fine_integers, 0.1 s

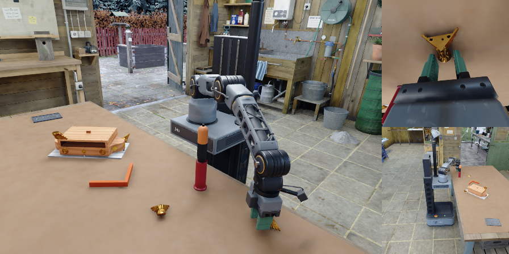R 370 544 23, 2 -2 -100, 57 82 0, 35. Base. Camera 922 816 549, -64 -66 -39, -73 69 3
36951,54429,2287,9293,29748,-153,3515,0,0,0

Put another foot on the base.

36930,54344,1970,9307,29765,-126,3515,0,0,0
